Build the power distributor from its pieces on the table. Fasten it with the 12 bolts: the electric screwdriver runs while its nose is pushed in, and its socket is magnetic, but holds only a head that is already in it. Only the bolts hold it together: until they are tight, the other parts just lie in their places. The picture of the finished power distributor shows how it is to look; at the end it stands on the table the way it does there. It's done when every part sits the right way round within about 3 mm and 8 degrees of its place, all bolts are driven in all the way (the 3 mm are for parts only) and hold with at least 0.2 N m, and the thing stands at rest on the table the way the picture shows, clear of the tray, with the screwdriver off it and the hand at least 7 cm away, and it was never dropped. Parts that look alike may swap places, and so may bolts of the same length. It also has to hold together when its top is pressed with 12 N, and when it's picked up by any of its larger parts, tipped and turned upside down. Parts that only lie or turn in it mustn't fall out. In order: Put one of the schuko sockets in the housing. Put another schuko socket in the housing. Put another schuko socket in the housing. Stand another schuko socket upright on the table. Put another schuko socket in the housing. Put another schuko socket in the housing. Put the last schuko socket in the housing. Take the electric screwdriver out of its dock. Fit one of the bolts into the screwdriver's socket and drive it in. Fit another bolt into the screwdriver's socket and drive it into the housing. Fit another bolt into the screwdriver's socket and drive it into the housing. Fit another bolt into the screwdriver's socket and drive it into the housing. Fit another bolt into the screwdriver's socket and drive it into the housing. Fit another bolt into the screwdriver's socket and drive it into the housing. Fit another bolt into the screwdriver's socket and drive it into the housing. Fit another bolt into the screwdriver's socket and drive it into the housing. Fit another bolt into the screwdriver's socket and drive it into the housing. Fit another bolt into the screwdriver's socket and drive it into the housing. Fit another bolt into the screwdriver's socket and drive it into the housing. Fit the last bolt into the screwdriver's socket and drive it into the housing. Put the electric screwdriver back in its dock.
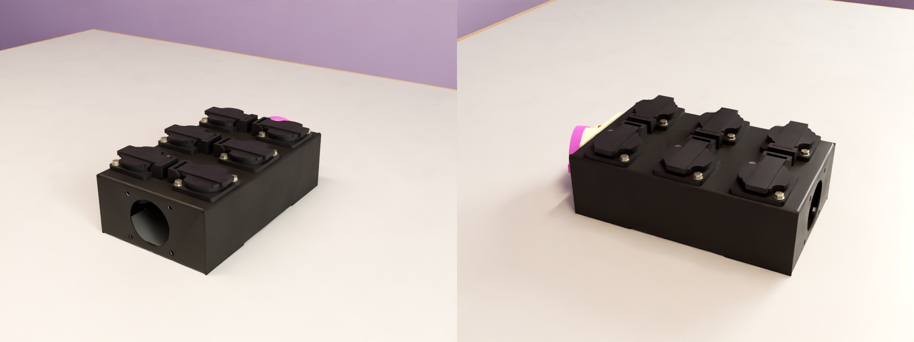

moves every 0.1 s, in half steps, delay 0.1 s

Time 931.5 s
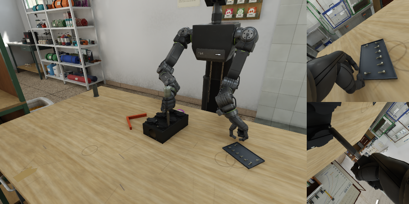C525 R504599439422509438563516424000t531555584i516528562m505526563r493523560l482523559e519586558 L595641428487598484421499562004t515472590i515448591m506463563r491466555l482467550e616604518

Rt498503499
Ri501509483
hold
hold
Rl499510479
hold
Rt497503499
hold
hold
hold
Ri502509483
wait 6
Rr499514482
hold
hold
Ri503509484l500511479
R501500502
R500504500
R500506500t498503498
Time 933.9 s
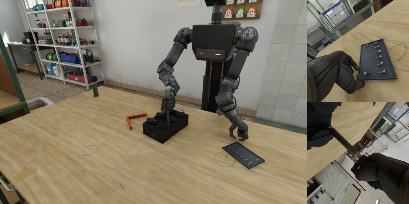C525 R504599439423509437563516424000t531555586i516528562m505526563r493523560l483523559e519585558 L595641428487598484421499562004t515472590i515448591m506463563r491466555l482467550e616604518

R500510500
R499512498
R500512500
hold
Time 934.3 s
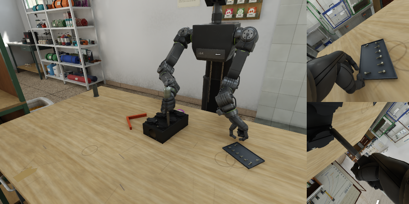C525 R504600439423510437563516424000t531555585i517528562m505526563r493523560l483523559e520585557 L595641428487598484421499562004t515472590i515448591m506463563r491466555l482467550e616604518

R500508503
R500508503i502509483
R500508503l499510479
R500510503498500501500
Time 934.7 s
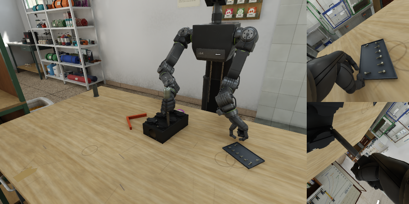C525 R504600439423510437564516424000t531555585i516528562m505526563r493523560l483523559e520585557 L595641428487598484421499562004t515472590i515448591m506463563r491466555l482467550e616604518

hold
R500510503
hold
R500510503r498514483
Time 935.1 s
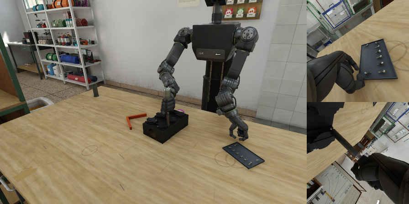C525 R503600439423511437564516425000t531555585i516528562m505526563r493523560l482523559e520585557 L595641428487598484421499562004t515472590i515448591m506463563r491466555l482467550e616604518

R500510503t498503499
R500510503
hold
hold
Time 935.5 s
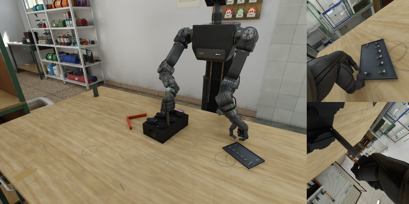C525 R503601439423511437564516425000t531555586i516528562m504526563r493523560l482523559e520585557 L595641428487598484421499562004t515472590i515448591m506463563r491466555l482467550e616604518

R500510503
hold
hold
hold
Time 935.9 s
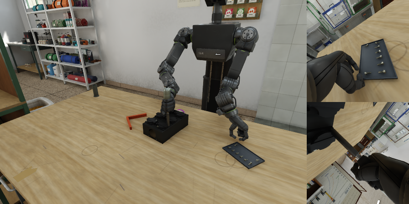C525 R503601439423511437564516425000t531555586i516528562m504526563r493523560l482523559e520585557 L595641428487598484421499562004t515472590i515448591m506463563r491466555l482467550e616604518

R501510502
hold
Rt498504498i501509483
hold
